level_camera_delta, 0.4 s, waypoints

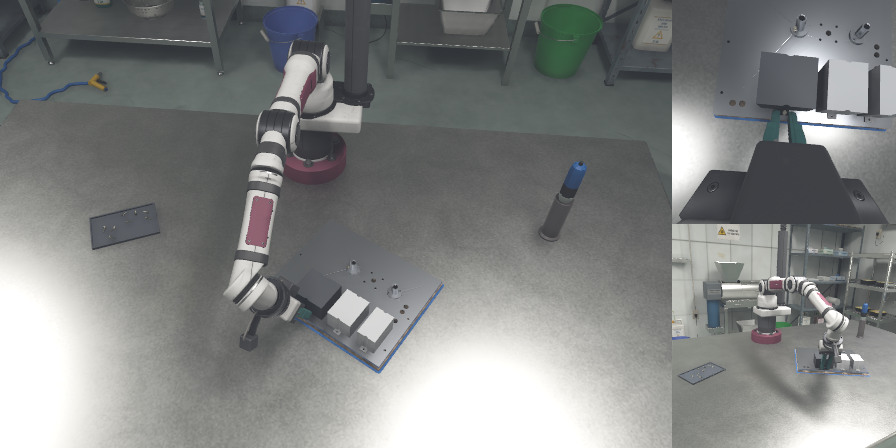R -66 930 580, 30 88 38, 81 -2 -59, 11. Camera 965, 0 76 65, 100 0 0

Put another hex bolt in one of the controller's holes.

R487469498498497497500
